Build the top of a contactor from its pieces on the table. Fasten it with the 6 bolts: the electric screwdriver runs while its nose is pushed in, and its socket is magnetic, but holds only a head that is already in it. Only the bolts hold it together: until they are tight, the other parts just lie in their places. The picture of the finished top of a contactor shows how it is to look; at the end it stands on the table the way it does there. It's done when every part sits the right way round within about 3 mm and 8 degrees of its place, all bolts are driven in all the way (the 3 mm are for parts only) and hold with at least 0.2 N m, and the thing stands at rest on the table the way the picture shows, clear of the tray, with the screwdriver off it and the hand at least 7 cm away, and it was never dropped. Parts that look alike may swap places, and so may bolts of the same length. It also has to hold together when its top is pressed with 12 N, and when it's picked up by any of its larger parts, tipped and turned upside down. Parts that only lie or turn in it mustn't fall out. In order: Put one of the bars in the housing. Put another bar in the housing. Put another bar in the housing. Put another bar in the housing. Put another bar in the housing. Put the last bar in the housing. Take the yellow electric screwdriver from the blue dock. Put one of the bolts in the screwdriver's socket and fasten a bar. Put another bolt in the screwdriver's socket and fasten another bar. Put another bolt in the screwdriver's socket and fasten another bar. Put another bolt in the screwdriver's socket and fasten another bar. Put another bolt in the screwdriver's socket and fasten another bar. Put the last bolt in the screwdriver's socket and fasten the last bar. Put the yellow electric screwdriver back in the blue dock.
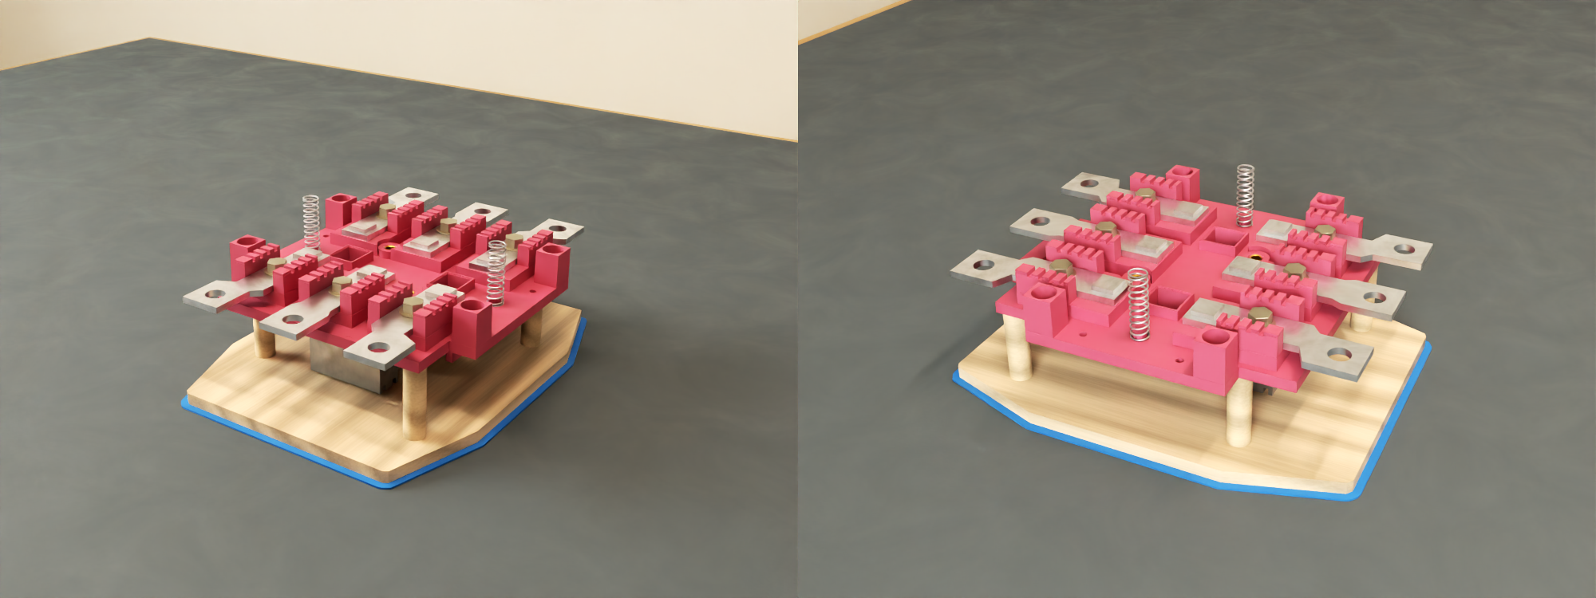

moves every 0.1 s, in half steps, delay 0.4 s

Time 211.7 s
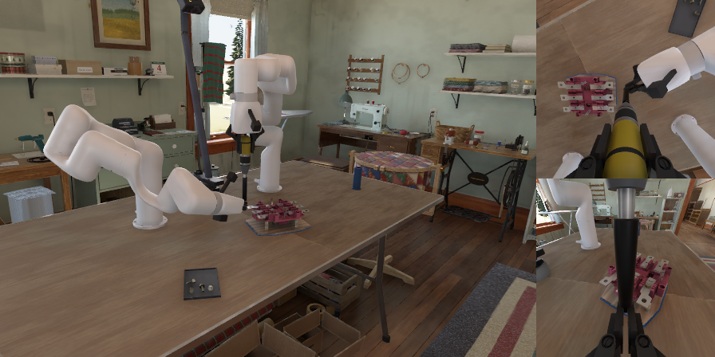C515 R480611570553532579583499444005e354543536 L481561572501600501409501459035e503509675

R496498495
R490496485501502502500
R479492476502502506500
R469486464502506517500 L504498505
R455480454505512533500 L512502514
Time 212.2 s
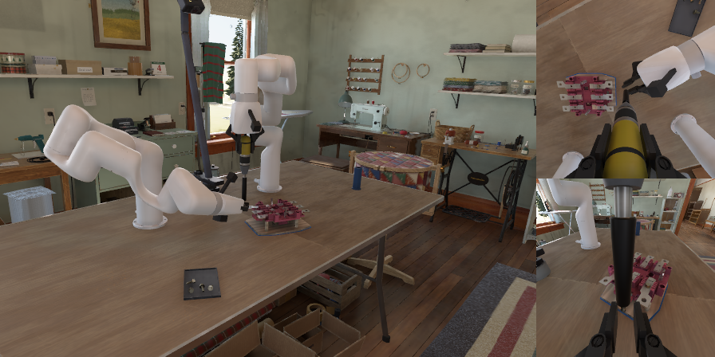C515 R480611570553532579583499445020e354543536 L481561572500600502409501459035e503509675

R441476451509518550492 L525504526
R424474452512526566500 L538508541
R412474460512534575500 L549510553
R406480471513540579500 L557516562
R408490477513546579500 L558524564
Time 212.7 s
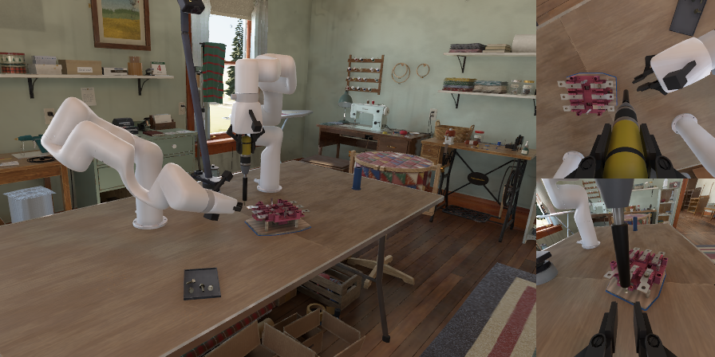C515 R473608562553537576579511440020e351536543 L482562574500600502409501460035e503508676

R414500474510552579500 L553530558
R435510461507556576500 L537528542
R468522445505558573500 L521522524
R499528429502562570500 L510512512
R524530421497564564500 L504504505
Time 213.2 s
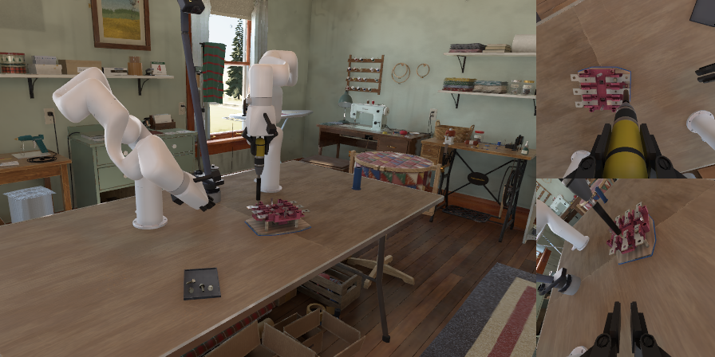C515 R451603552544562565532557424012e353512573 L495566587500600501409501459035e505501693

R541530414493570562500
R548528415490572556500
R550526414486574552500
R549524410484578548500
R548524408481574543500e633526501
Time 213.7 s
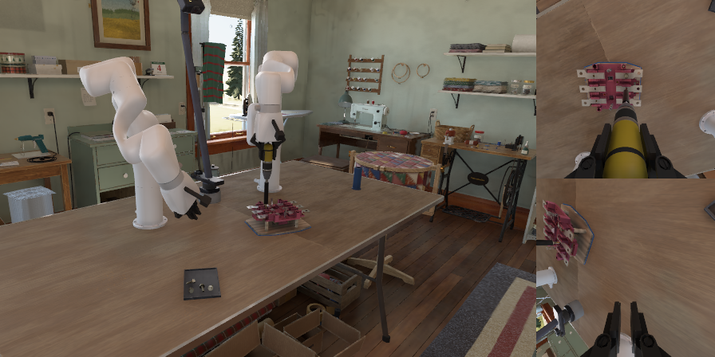C515 R444608536527584547451554432012e375501582 L500571594500600502409501459035e505500699

R543524407482564534500
R539524408484550524500
R531528404489532515500
R525532410494518508500
R515538426
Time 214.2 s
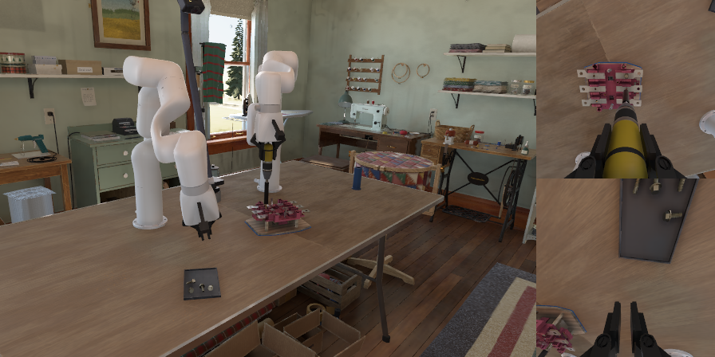C515 R456615513509597525403513482012e411502581 L500571594500600502409501459035e505500699

R510538441
R501532465
R500520482
hold
hold
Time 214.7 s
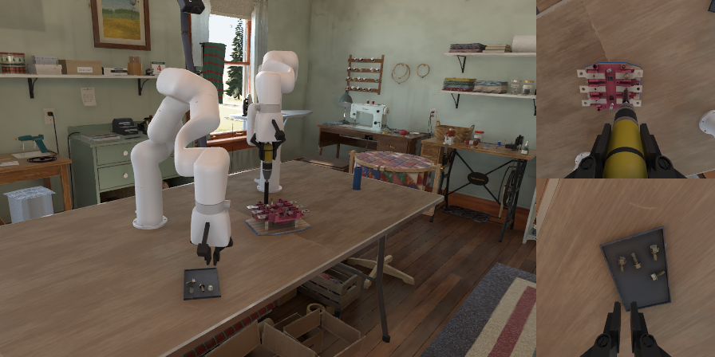C515 R464623490500599516400499508012e436517573 L500571594500600502409501459035e505500699

hold
R500500500
hold
hold
hold
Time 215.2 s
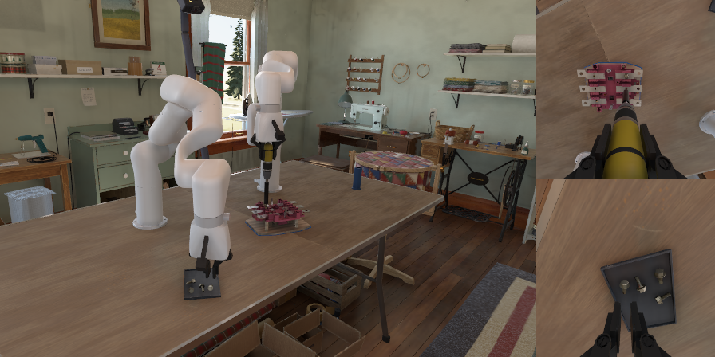C515 R464628485501599516400499508012e438521568 L500571594500600502409501460035e505500699

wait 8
L499498498
L499502496
L500506494
L500510497
L500508500
L500510500
L500506500
L502504499
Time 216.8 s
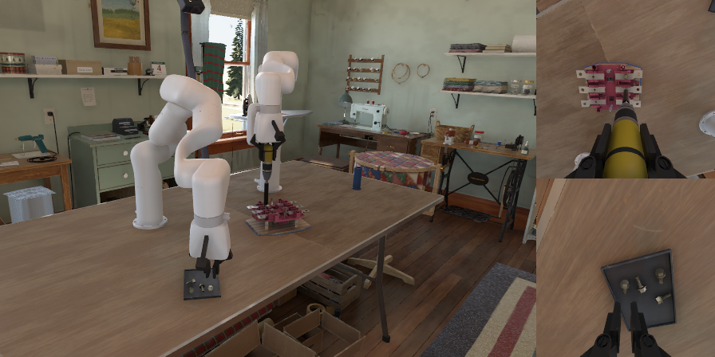C515 R464628485501599515400499508012e438521568 L500572593500600502409501460035e505500698

L500502500
L500502503
L497502505
L497500505
L497502505
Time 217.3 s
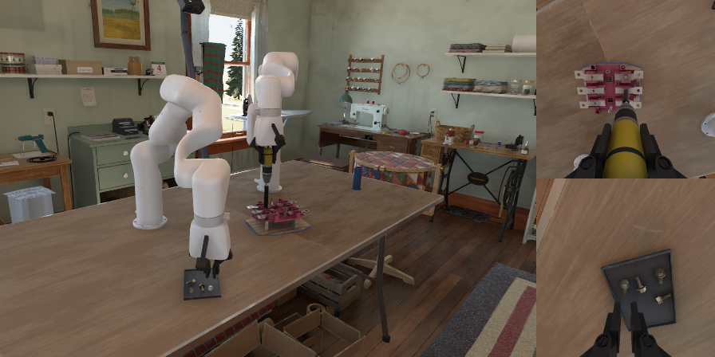C515 R464628485501599515400499508012e438521568 L500575593500600502409501460035e505500698

L498502504
L498502501
L500502497
L503502495
L505502493
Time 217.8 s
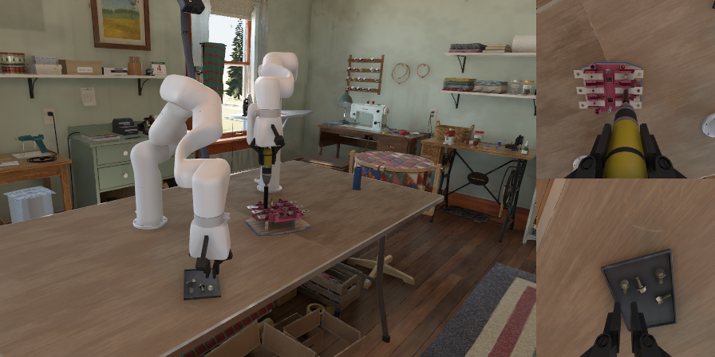C515 R464628485501599515400499508012e438521568 L500576594501600501409501459035e505500699

L505504493
hold
L500502500
L498500504
hold
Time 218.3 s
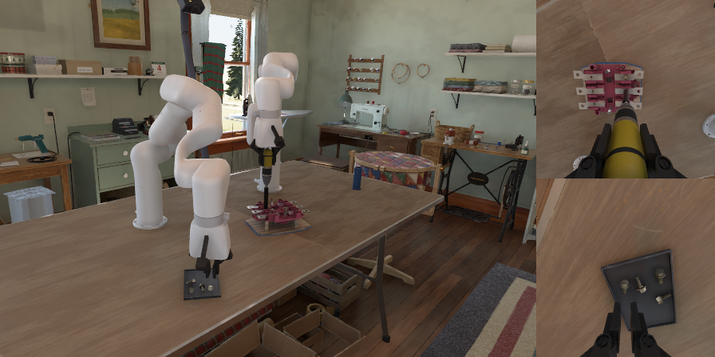C515 R464628485501599515400499508012e438521568 L500576593500600502409501460035e505500698

hold
hold
hold
hold
hold
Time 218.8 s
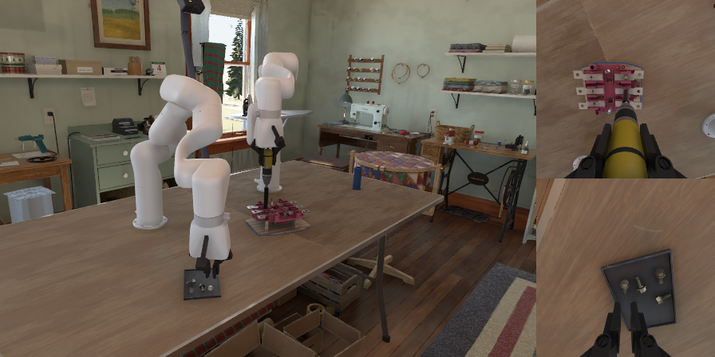C515 R464628485501599515400499508012e438521568 L500576593500600502409501459035e505500698

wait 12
L498498501
L498494501
L498492501
L498494501
L497498500
L496500498
L497500500
L498502501
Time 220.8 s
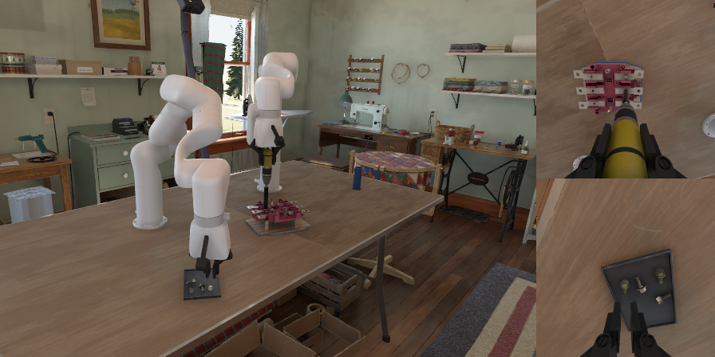C515 R464628485501599515400499508012e438521568 L500576593500600502409501460035e505500698

L503502503
L505502503
hold
L503502500
hold
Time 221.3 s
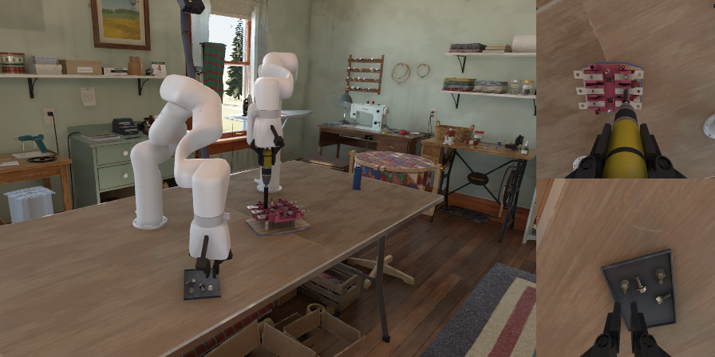C515 R464628485501599515400499508012e438521568 L500576593501600501409502460035e505500698

L499502498
L496502498
L495502497
L496500498
L500500500
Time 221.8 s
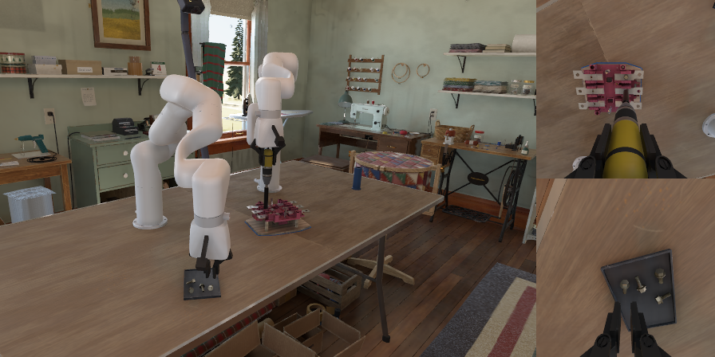C515 R464628485501599515400499508012e438521568 L500576593500600501409500459035e505500699

L501500502
L501500502
hold
hold
hold
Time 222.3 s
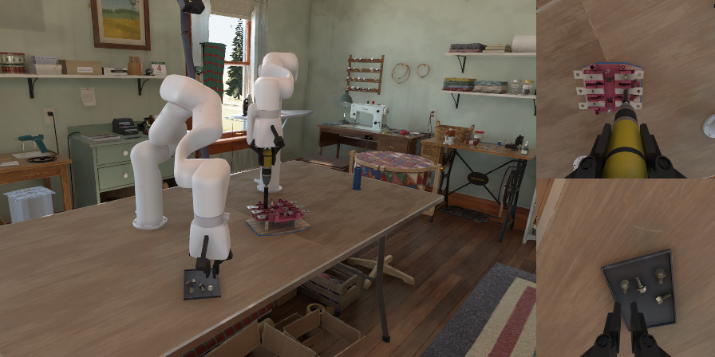C515 R464628485501599515400499508012e438521568 L500576593501600502409501460035e505500698

hold
L500504500
L500510500
L500514500
L498514501
hold
L500512503
L500514503
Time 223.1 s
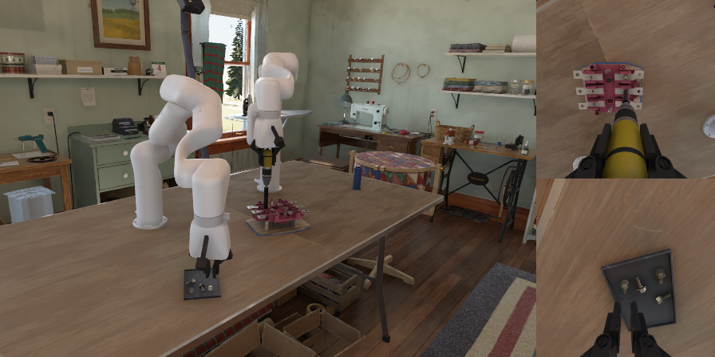C515 R464628485501599515400499508012e438521568 L500577593501600502409501460035e505500698

hold
hold
hold
L500512500
L500514500
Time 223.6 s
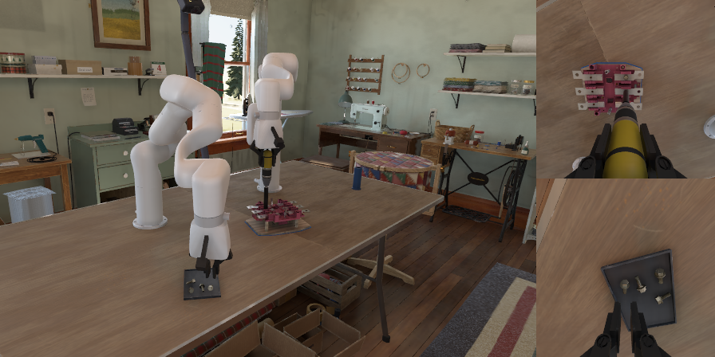C515 R464628485501599515400499508012e438521568 L500578593501600502409501459035e505500698

hold
L500512503
L500512503
L500512503
hold
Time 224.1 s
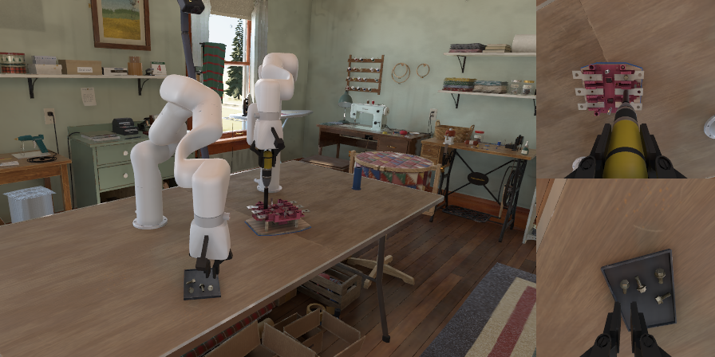C515 R464628485501599515400499508012e438521568 L500578593501600502409501459035e505500698

L498514501
hold
hold
L500512503
L500514503
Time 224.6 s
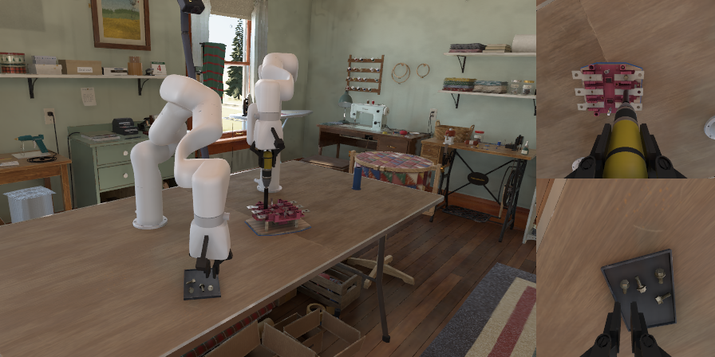C515 R464628485501599515400499508012e438521568 L500578593501600502409501459035e505500698

hold
hold
hold
hold
hold
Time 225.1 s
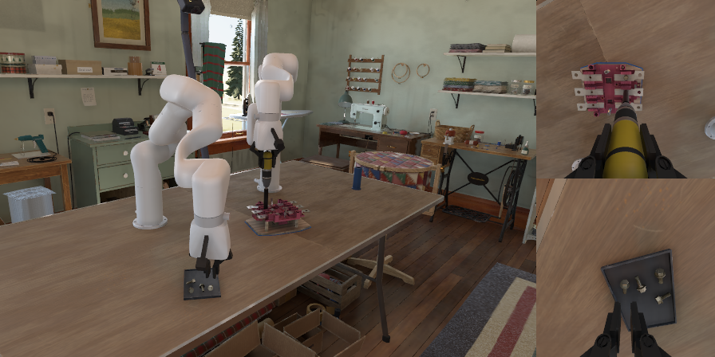C515 R464628485501599515400499508012e438521568 L500579593501600501409501459035e505500698

hold
hold
hold
hold
hold
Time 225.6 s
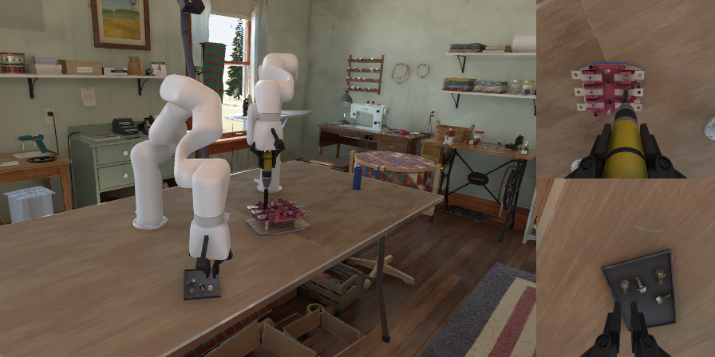C515 R464628485501599515400499508012e438521568 L500579593501600501409501459035e505500698

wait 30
L500510500
R500504500 L500506500
R502508499503500500500 L498500501
R502512499507500499500 L498494501
R500514497507498499500 L497486500
R499518498504498499500 L493474495
R503516500504500499500 L483458483
R500516500 L470444465
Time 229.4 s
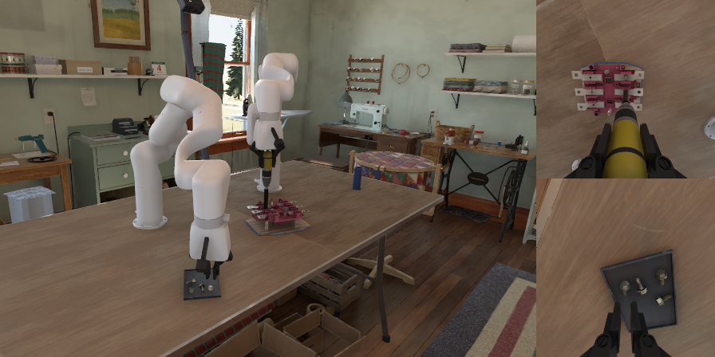C515 R464629485501599517400499508012e439522568 L500578593501600501409501459035e505500698

R497514497 L461448452
R501514502 L453446440
R502510499 L446450438
R499506498 L445456439
L454466450
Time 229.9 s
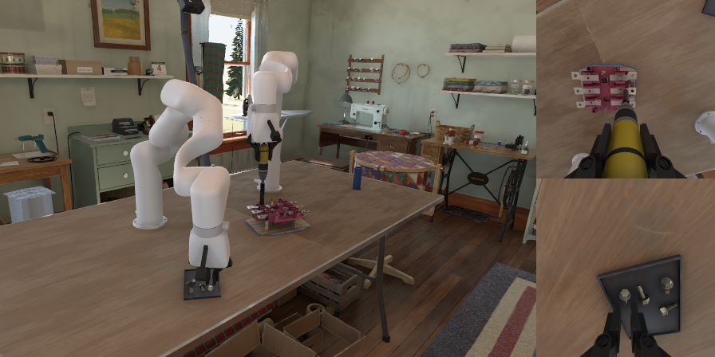C515 R464633485501598521400500508012e440525564 L496570589500600502409501460035e505501695

R500500500 L467476465
L482484479
hold
hold
hold
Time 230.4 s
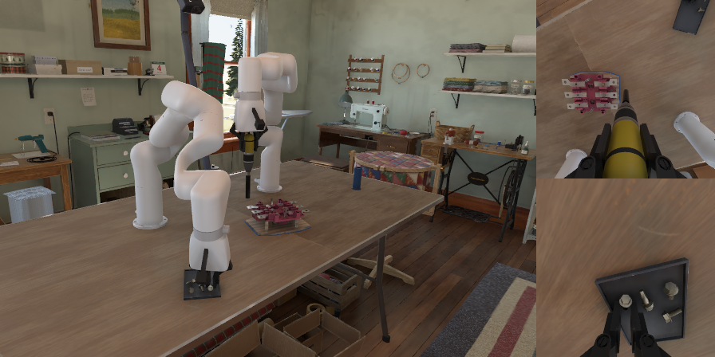C515 R464635485501598521400500508012e440526563 L483560575500600502409501459035e504507678

R500500500500500500488 L500496500
hold
hold
hold
hold
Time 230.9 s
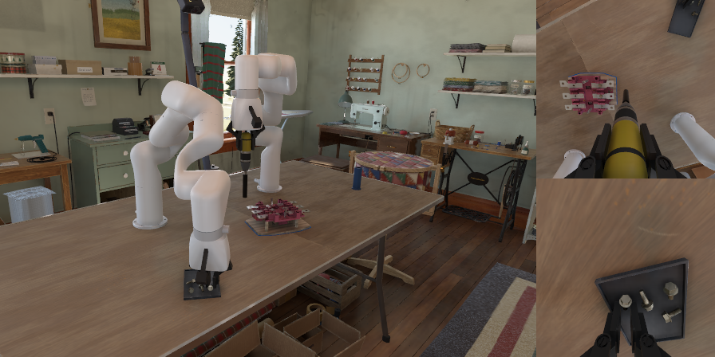C515 R464635485501598521400500508012e440526563 L481559573500600502409501459035e503509675

hold
hold
L500498500
hold
hold
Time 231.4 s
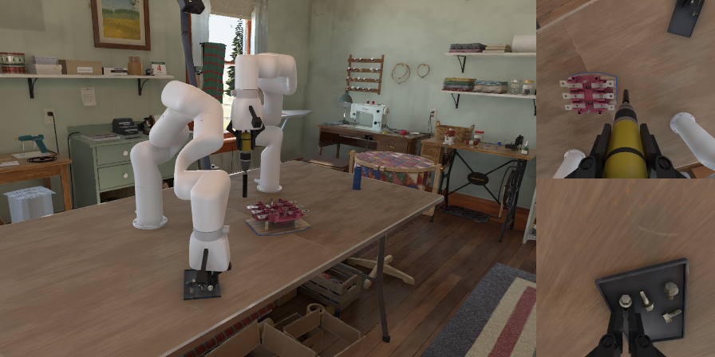C515 R464635485501598521400500508005e440526563 L481558573500600502409501459035e503509675

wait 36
R500494500
R498488501500498500500
R495476507500496497500
R492468518500492494500
R482460534502482487500
R471462552503468479500
R457470569504452468500
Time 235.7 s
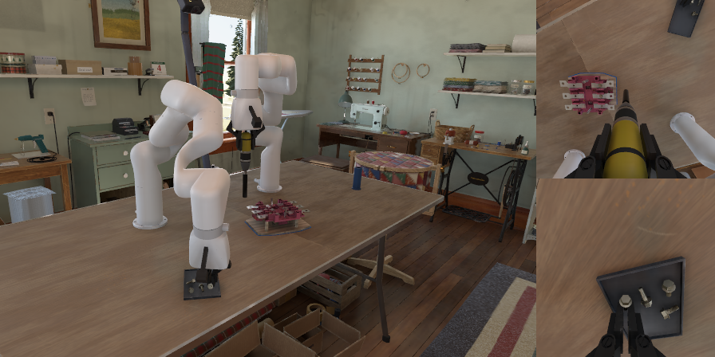C515 R464633485501598520400500507005e440525564 L481558573500600502409501459035e503509675

R453472586503438458500
R454474596502432453500
R458468595496432450500
R469456593492434448500
R478444588490436445500
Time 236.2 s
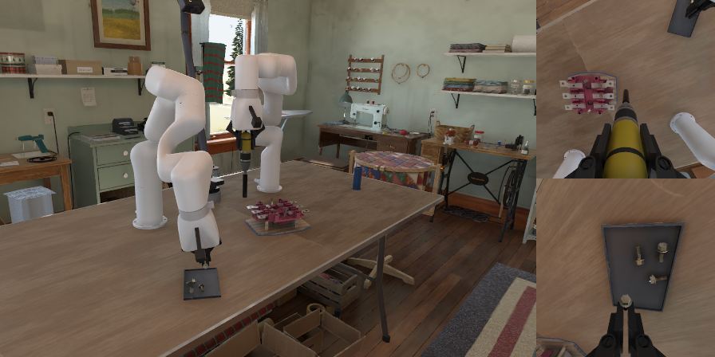C515 R457624497514596525404520478005e427512570 L481558573500600502409501459035e503509675

R491430582484436442500
R503426577481438442500e373498549
R522428574477440440500
R536438575474444440500
R546458574470448438500
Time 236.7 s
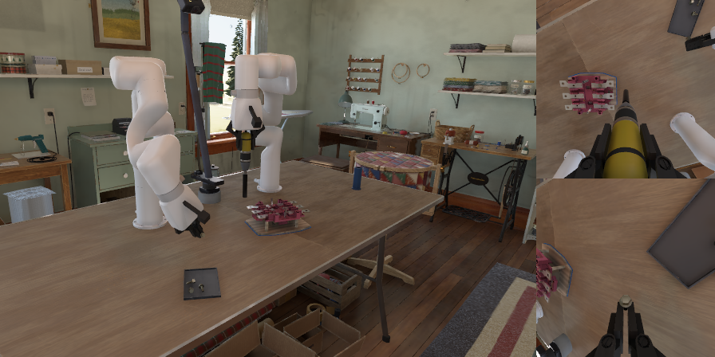C515 R449613522539585535452551429005e397500580 L481558573500600502409501459035e503509675

R549486574469452440500
R546514571469458443500
R546532568464464444500
R542546564465470448500e487512445
R540548558469476452500
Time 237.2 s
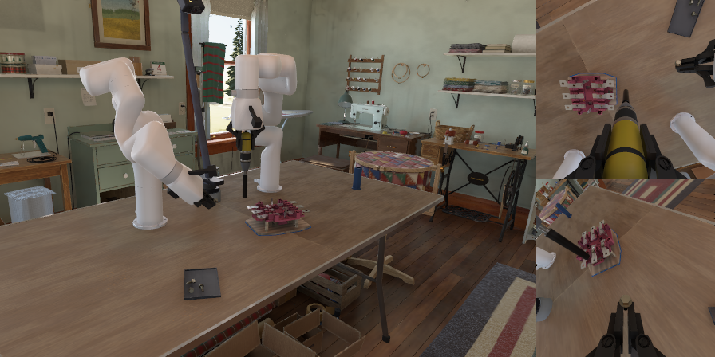C515 R457599542561567543522538410005e368502591 L481558573500600502409501459035e503509675

R543544555474482461500
R545534549479490473500
R544522544487494485500
R541512536492498494500
R531504521496500498500
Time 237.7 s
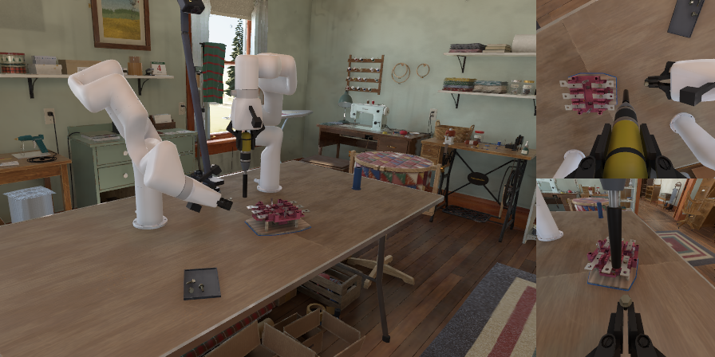C515 R468608560575546547557492418005e363506579 L481558573500600502409501459035e503509675

R519500513
hold
hold
hold
hold
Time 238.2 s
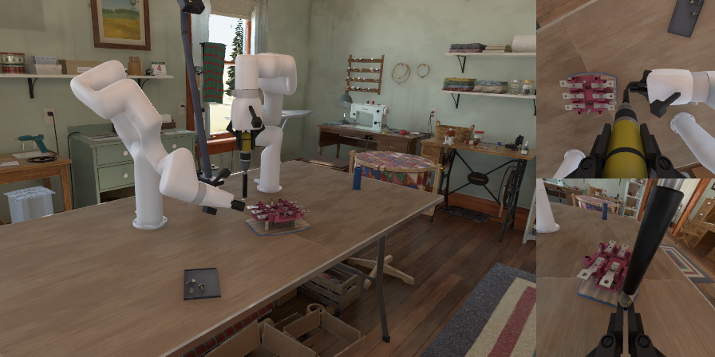C515 R478611569578542547559479422005e370506568 L481558573500600502409501459035e503509675

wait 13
L500500497
L500504494
L500508494
L500510497
L500510500
L500510500
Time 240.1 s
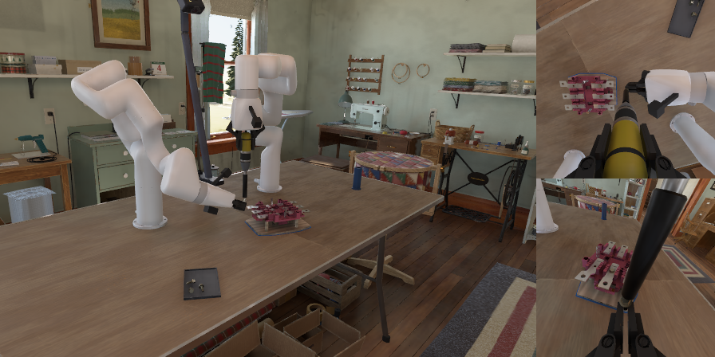C515 R479611569578542547559479422005e370506568 L481559572500600502409501459035e503509675

L498506501
L497506505
R501496502 L494504508
L494504508
L495502507500526500500
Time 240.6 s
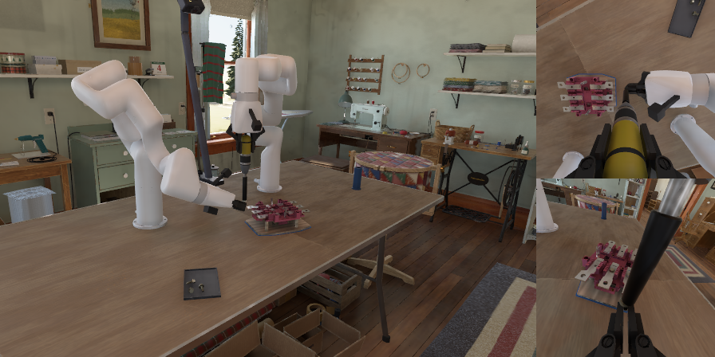C515 R479612569578542547558479422005e370506568 L481561572500600502409501459035e503509674

L495502504500568500500
L498504501501600502500
L498502501503612503500
L498502501504614502500
L496502501503614500500
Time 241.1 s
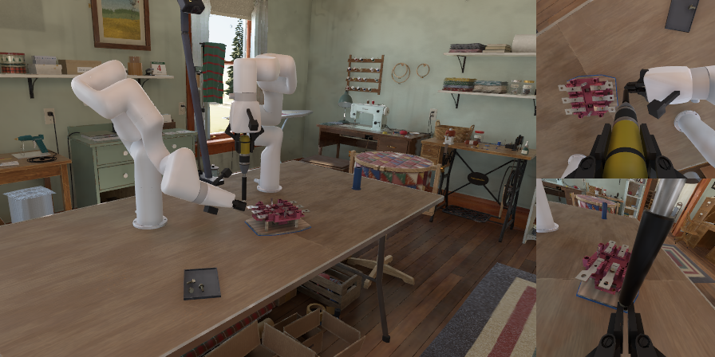C515 R479611570578542547559479422005e370506568 L480561573501600501404501472035e503508676

L498502501501554502500
L503502500501464504500
L500502500503406503500
L498502501501386502500
L498500501501386502500
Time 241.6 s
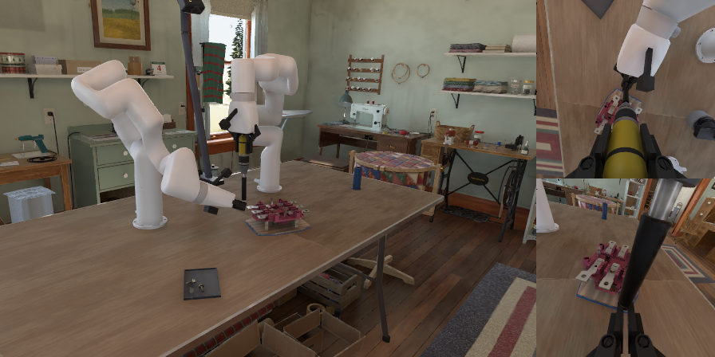C515 R479611570577542547559479422005e370506568 L480561573503600500423502564035e504508676

L498500501501392502500
R500498497504500502500 L500500500503406503500
R500498500511500506500 L498500501501426502500
R500498500515500511500 L503500500501478502500
R498500501516500512500 L502502499503544500500
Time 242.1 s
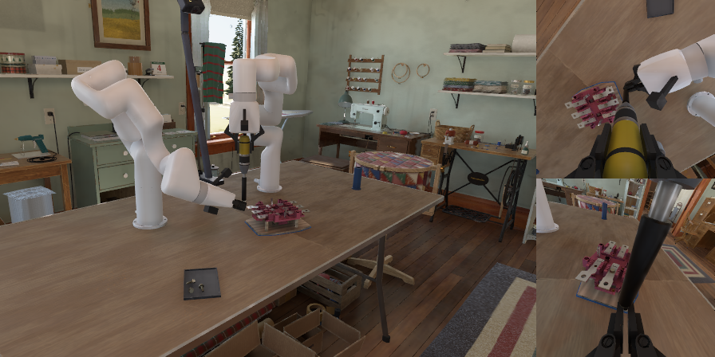C515 R479611570578542547559479422005e370506568 L480561573501600501401501484035e503508676

R498500501516500512500 L502502499503550500500
R498500501515500511500 L502500499501508502500
R500498500510500505500 L502498499501480502500
R499500498504500502500
hold
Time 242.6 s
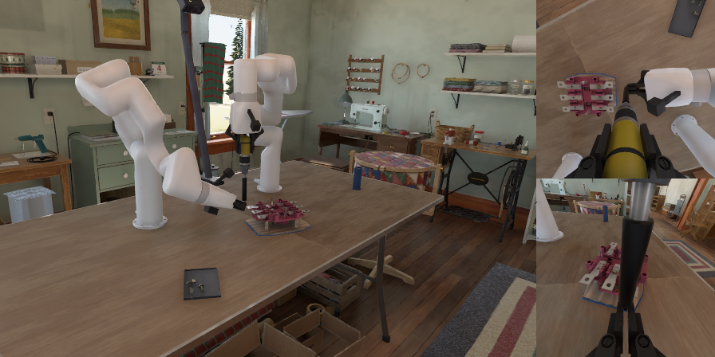C515 R479611570574543552560492420005e373505569 L480562573501600501406501466035e503508676

hold
hold
hold
hold
hold
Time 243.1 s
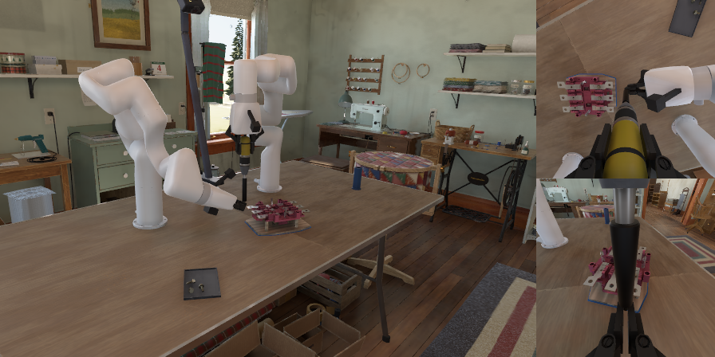C515 R478611570572543554560499420005e376504569 L481562572501600501409501460035e503508675

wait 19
R501500502500500500514
hold
R500500500
hold
hold
hold
hold
R496498495
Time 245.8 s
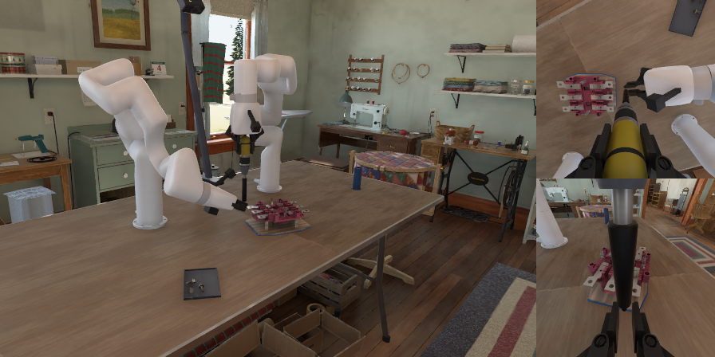C515 R479611570572543554560499420020e376504569 L481562573501600502409501460035e503509675

R489494491
R477486483
R461480470 L504500507
R448474455 L508502522
R436472439500500500492 L517502541
R433474429 L530502562
